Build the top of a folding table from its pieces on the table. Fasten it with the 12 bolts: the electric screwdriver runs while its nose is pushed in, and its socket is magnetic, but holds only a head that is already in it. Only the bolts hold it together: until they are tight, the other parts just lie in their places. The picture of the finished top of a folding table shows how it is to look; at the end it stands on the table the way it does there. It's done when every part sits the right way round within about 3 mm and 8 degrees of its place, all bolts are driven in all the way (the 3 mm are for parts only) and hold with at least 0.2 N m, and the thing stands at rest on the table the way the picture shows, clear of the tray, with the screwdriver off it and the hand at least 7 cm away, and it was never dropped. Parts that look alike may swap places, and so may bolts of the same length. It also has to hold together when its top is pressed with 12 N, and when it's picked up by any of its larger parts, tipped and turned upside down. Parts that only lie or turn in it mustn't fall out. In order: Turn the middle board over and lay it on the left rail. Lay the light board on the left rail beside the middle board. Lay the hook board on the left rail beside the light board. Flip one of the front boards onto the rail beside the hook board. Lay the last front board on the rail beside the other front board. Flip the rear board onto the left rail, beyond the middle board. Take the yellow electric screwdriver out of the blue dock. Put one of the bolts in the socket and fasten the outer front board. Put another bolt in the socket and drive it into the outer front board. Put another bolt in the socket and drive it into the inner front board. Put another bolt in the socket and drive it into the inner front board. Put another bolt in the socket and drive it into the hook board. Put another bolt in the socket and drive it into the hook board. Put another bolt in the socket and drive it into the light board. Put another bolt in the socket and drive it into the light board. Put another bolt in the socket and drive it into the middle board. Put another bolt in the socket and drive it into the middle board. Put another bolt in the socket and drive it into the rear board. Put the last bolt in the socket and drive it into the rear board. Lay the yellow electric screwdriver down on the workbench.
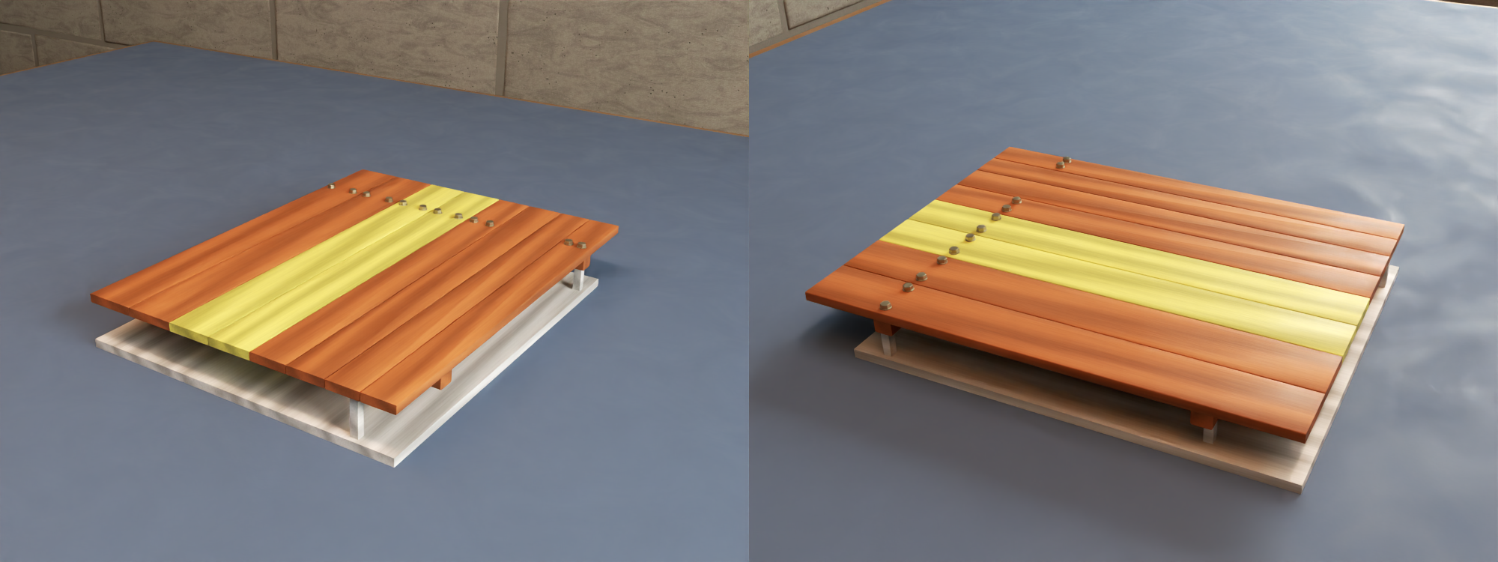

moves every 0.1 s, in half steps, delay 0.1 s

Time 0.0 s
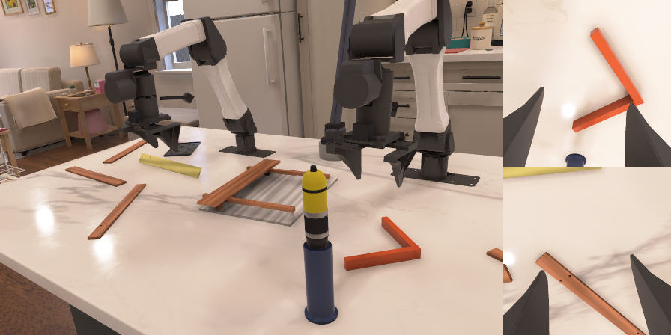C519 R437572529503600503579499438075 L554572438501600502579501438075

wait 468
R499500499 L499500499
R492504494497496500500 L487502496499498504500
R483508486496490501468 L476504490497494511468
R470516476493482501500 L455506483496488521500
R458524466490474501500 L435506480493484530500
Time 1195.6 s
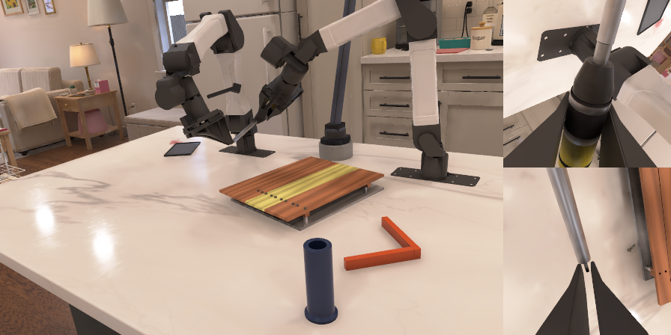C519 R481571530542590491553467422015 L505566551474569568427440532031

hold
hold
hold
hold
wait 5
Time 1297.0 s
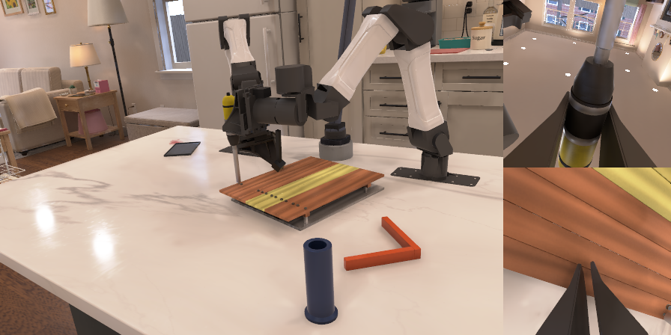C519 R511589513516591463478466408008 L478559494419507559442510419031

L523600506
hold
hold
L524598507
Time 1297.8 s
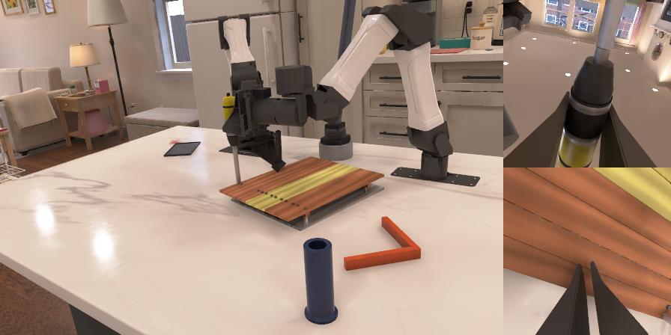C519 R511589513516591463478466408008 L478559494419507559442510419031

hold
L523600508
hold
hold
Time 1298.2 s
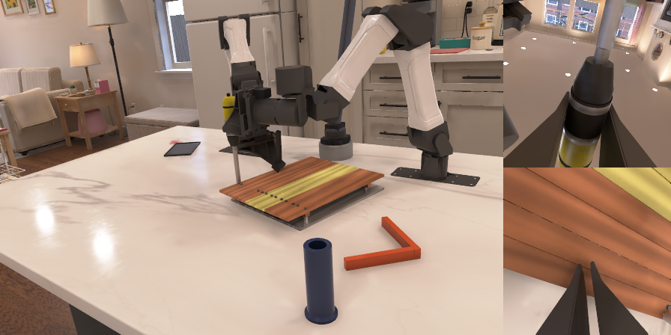C519 R511589513516591463478466408008 L478559494419507559442510419031

L524602504
hold
hold
hold
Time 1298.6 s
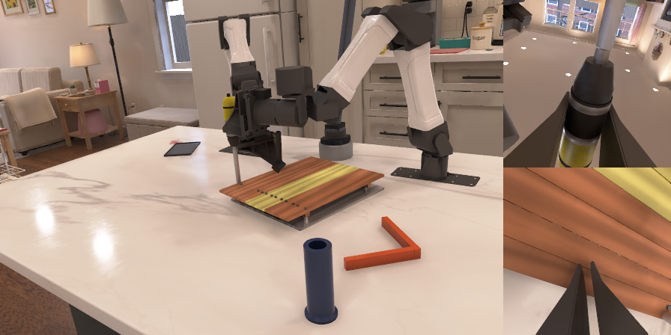C519 R511589513516591463478466408008 L478560494419506559442510419031

hold
hold
hold
hold
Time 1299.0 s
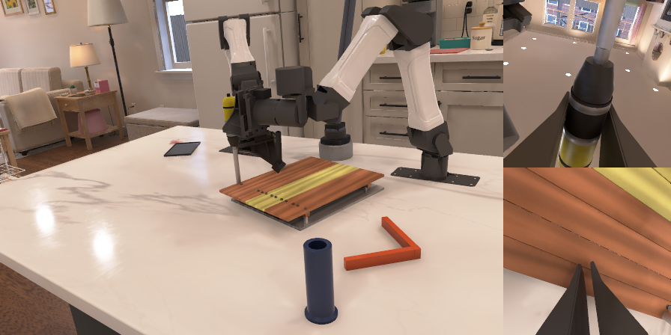C519 R511589513516591463478466408008 L478560494419506559442510419031

L524602507
hold
L524602504
L524602504514498460500
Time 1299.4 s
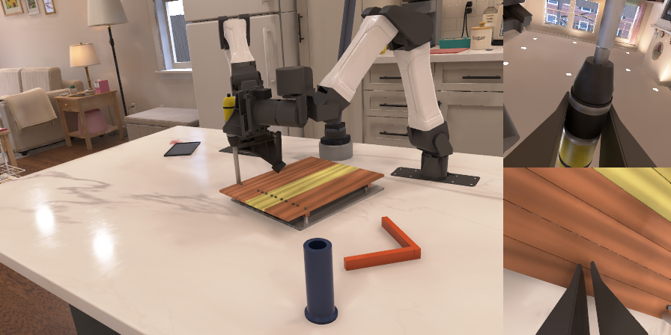C519 R511589513516591463478466408008 L478560494419506559442510419031

L524602507
hold
hold
L524604507
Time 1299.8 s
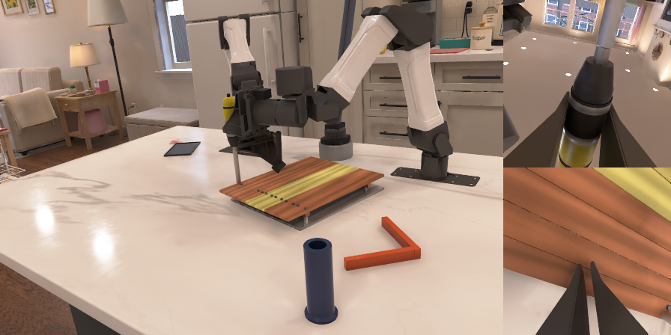C519 R511589513516591463478466408008 L478560494419506559442510419031

hold
hold
hold
hold
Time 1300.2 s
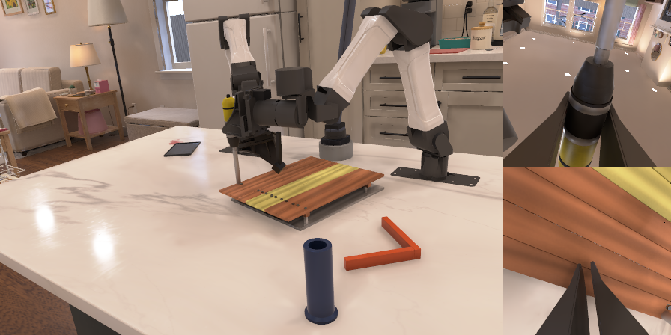C519 R511589513516591463478466408008 L478560494419507559442511419031

hold
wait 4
L524598507
L518574507511500472500
L513546507508500480500
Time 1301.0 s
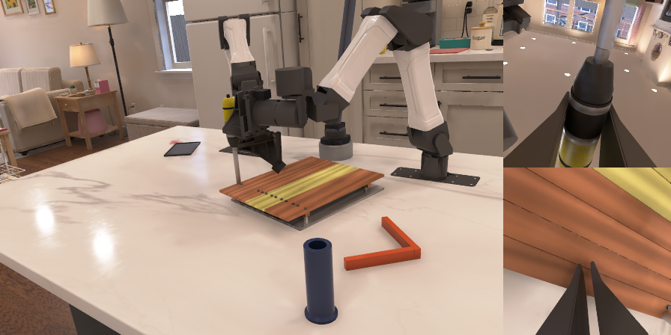C519 R511589513516591463478466408008 L478560494419506559442511419031

L507522501504500490500
L503500500500500497500
L497476506497502506500
L494452500496502513500
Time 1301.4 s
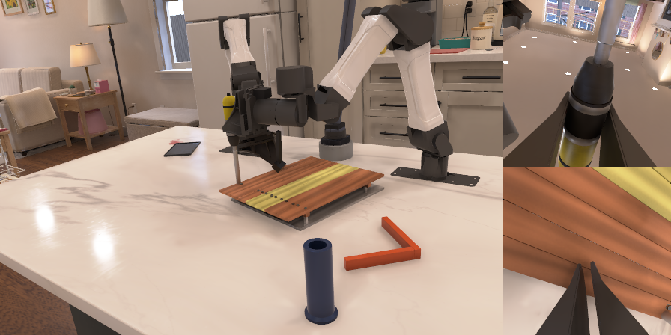C519 R511589513516591462478466408008 L478558494419504559442510419031

L493438499493502518500
L492424500492502523500
L490412501490502527500
L492398503487504533500
L492386500486504537500
L490374501484504541500
L490360499483504545500
L492358503482504547500
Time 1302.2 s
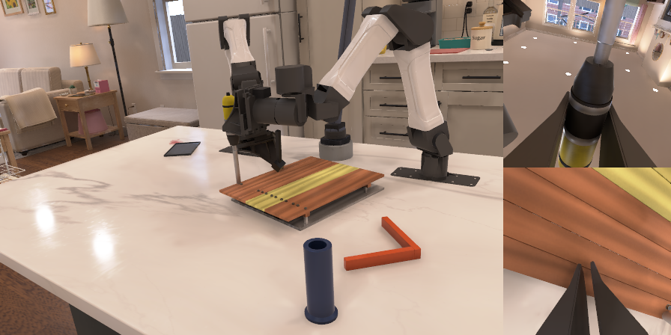C519 R511589513516591462478466408008 L478557494420504559441510420031

L496404499487502530500
L500458503496500507500
L500488503501500496500
L500490497501498496500
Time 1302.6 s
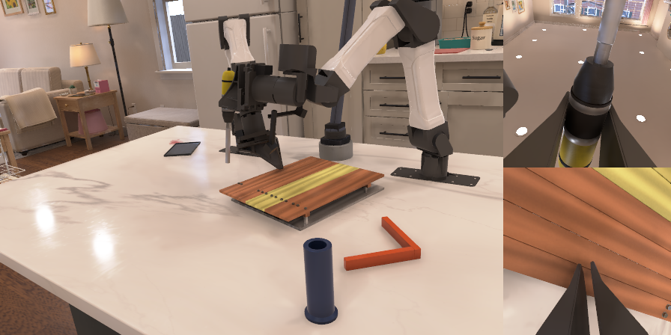C519 R511589513516591462478466408008 L477545494421498561439500420031

hold
L494464497494498511500
hold
hold
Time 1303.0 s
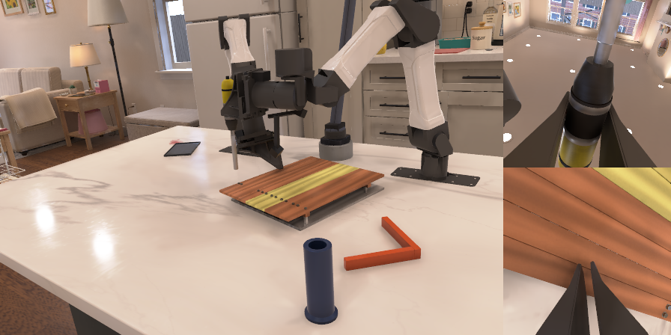C519 R511589513516591462478466408008 L478549494420503560440508420031

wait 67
R490552538 L493454496
R490548535520500508500 L494450494
R493542530518500507500 L497446494490496516500
R496534524514500506500 L506440483487492513500
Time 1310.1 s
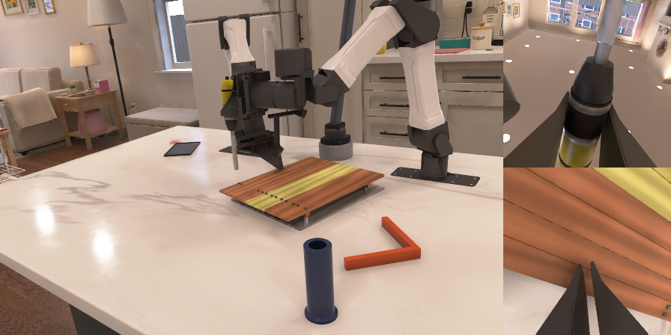C519 R511588513516591462478466408008 L478549494420504560440509420031

R497522517510500504500 L514432469482488510500
R499506510507500504500 L525426452475480509500
R499488507503500503500 L537428438469476506500
R499464507 L554438429463472500500
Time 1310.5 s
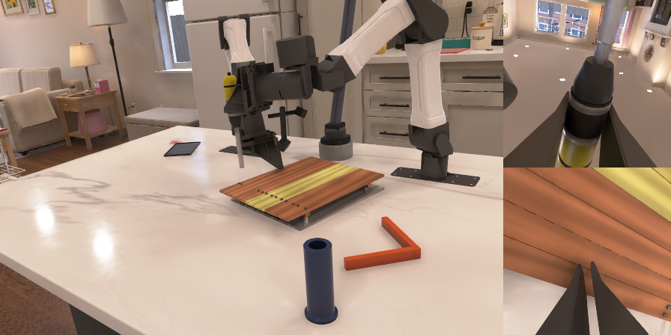C519 R511588513517591463478467408008 L482546489416512553447505415031

R497438508496500501500 L566450425460472494500
R496420516 L576464429459474490500
R496418530 L579476432459478487500
R494418540 L582486438460482483500
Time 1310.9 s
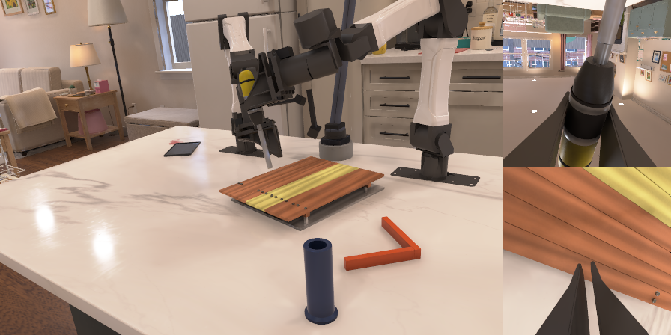C519 R511579515517591463479466408008 L496545475411533532463492407031

R494422545501502501500 L583492442460486480500
R494432542 L583498448462492479500
R493446538500500503500 L585504452462496476500
R496460530 L585512455465502473500
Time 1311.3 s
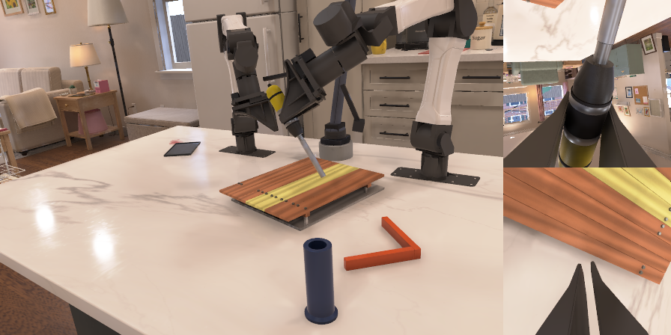C519 R510564523516591463478467408008 L515553465420559513469479407031

R499472521499500501500 L585518457467506473500
L588528457470508468500
R499492504 L592534459475512463500
L590538463477516460500
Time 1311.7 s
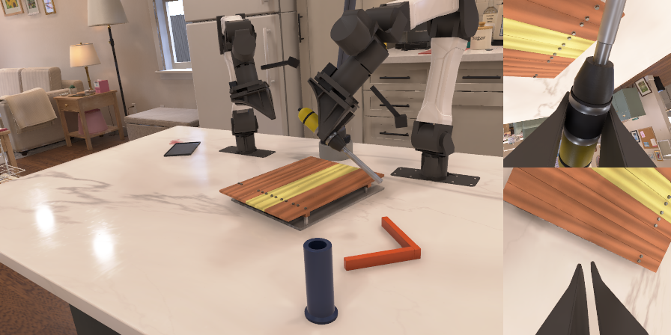C519 R509559528516591462478466408008 L535562458440580502460473412031

L589544465482520459500
L588552469487526456500
L589558470491528455500
L586562476497530455500
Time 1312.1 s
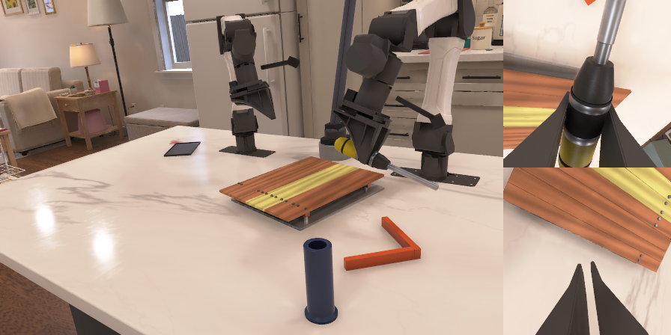C519 R509559528516591463479466408008 L555573453470595500441481421031

L579562480500528460500
L565560483501526467500
L549556484501520476500
L533550484500514483500
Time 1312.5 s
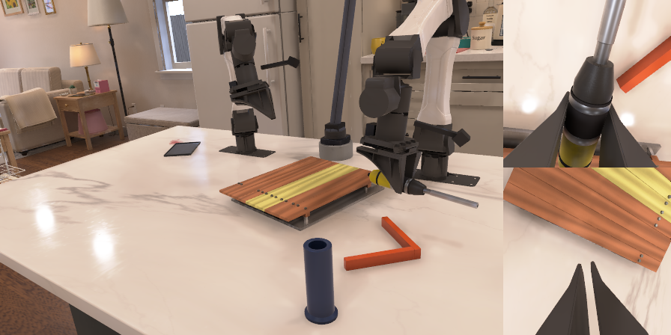C519 R510559528516591463479466408008 L572586451499600506425503434031

L518542484499510490500
L507532487
L500526489
L500516489
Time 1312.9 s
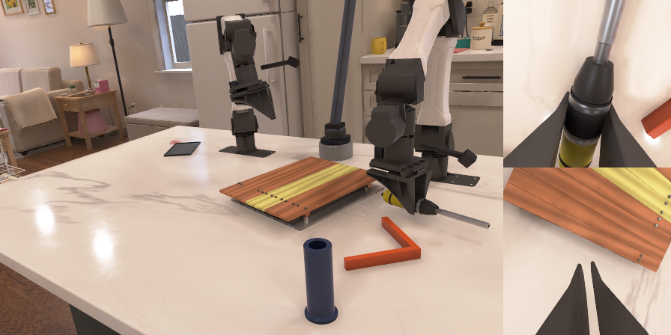C519 R510559528516591463479466408008 L577596450509599508421512439031

L500510489496500499500
L500504489
L501502490
hold
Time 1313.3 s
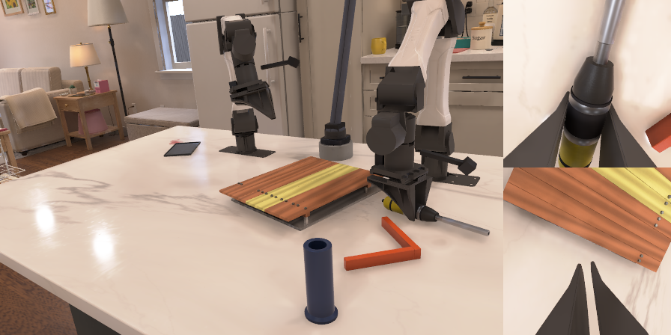C519 R509559528516591463479466408008 L577599450509599508421512440031

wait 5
L499504490
L497504492
L497506492497500500517
L497508492
L496508493
L503508497
hold
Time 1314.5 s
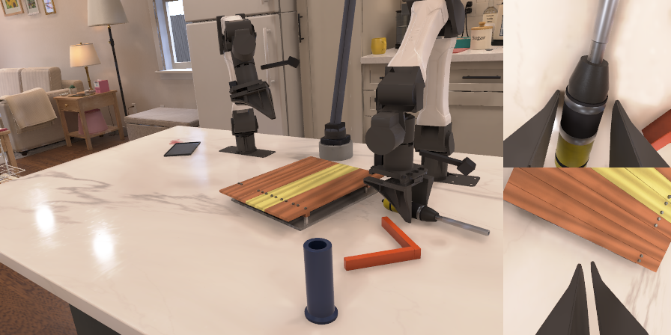C519 R510559528516591463479466408008 L576599449508599507421511439048

L501502499
L500492500
L503470500
L500448497
L497432494
L497428494
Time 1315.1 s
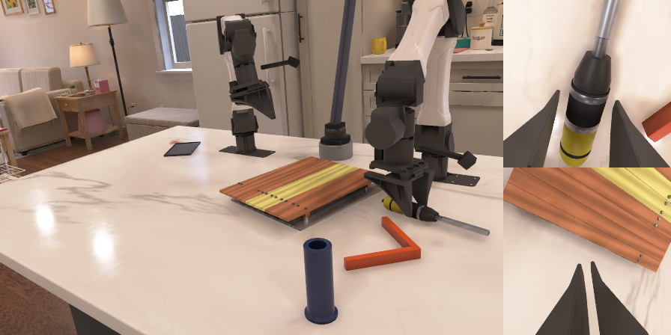C519 R510559528516591463479466408008 L576594450509599508421512440048

L500440497499500501500
L501456499
L503474500
hold
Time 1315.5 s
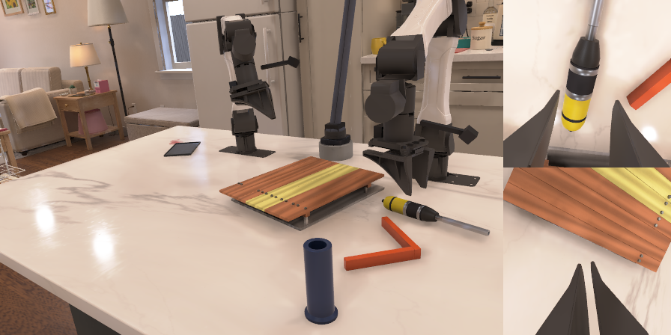C519 R510559528516591463479466408008 L576583449508599507421511440048

hold
hold
hold
hold
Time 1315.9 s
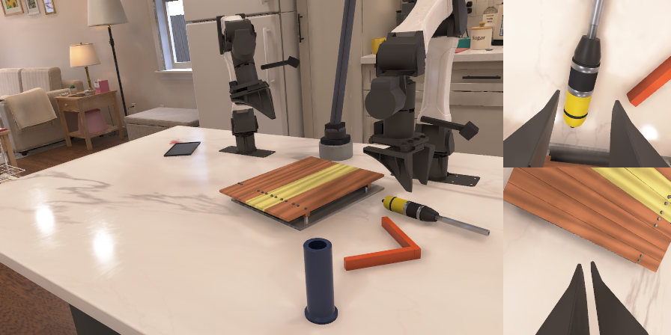C519 R510559528516591463479466408008 L576582449508599507421511440048

hold
hold
hold
hold
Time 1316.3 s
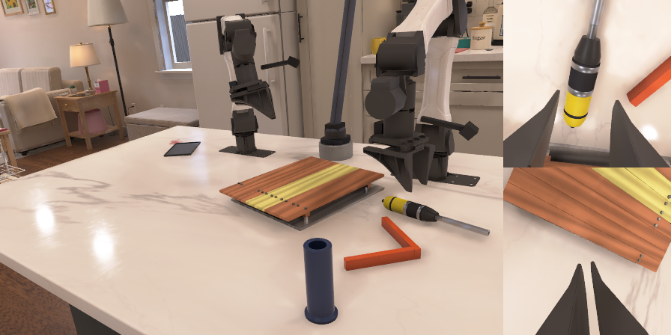C519 R510559528516591463479466408008 L576582449508599507421511440048

done
